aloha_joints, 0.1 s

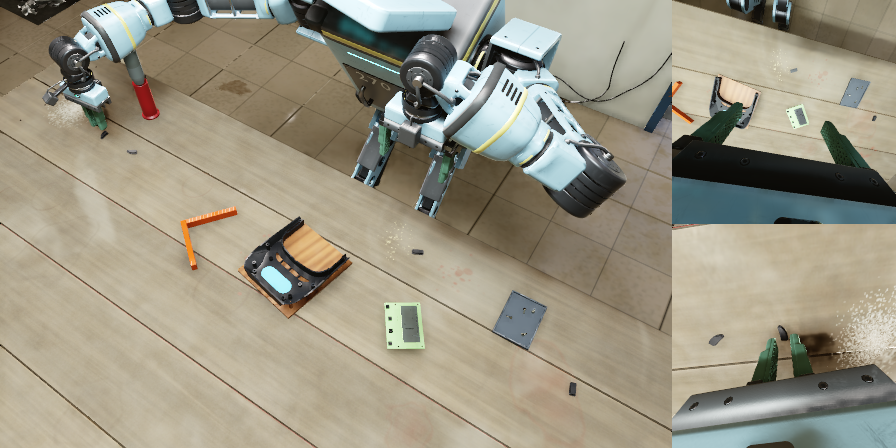R joints 97 74 -70 61 -94 83 -20, 482 -665 45, 3 -1 -100, 11 -99 1, 19. L joints 132 43 -63 119 116 -115 83, 385 195 322, 0 -1 -100, 0 100 -1, 110. Torso joints 352. Base. Camera 1034 471 1062, -49 -34 -80, -56 83 -1
[2.301, 0.758, -1.095, 2.071, 2.019, -2.015, 1.451, 1.00, 1.701, 1.287, -1.229, 1.065, -1.641, 1.443, -0.350, 0.17, 0.352, 0.000, 0.000, 0.000]

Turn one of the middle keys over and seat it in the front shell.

[2.301, 0.754, -1.097, 2.068, 2.018, -2.015, 1.452, 1.00, 1.698, 1.279, -1.232, 1.052, -1.640, 1.448, -0.354, 0.14, 0.352, 0.000, 0.000, 0.000]
